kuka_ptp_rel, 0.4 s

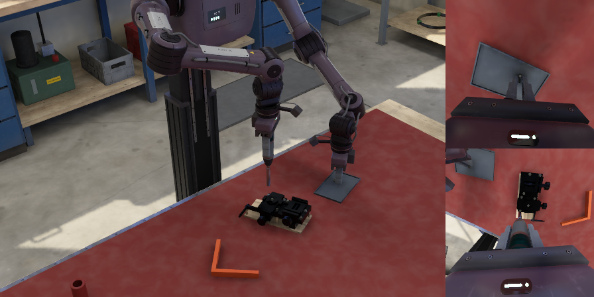R joints 86 26 -105 100 -73 -7 -52, 434 -81 223, 0 0 -100, 58 -82 0, 34. L joints 22 15 -26 59 -56 -62 111, 485 175 15, 0 0 -100, -62 79 0, 9. Torso joints 875. Base. Camera 1619 -1061 1263, -68 47 -56, 59 80 -5

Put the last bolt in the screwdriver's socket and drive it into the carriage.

R: PTP_REL {A1 0.00, A2 0.03, A3 0.01, A4 0.07, A5 -0.01, A6 -0.03, A7 0.03}
R: GRIP(0.0)
L: PTP_REL {A1 -0.13, A2 0.06, A3 0.03, A4 0.25, A5 -0.08, A6 -0.05, A7 0.09}
L: GRIP(0.5)
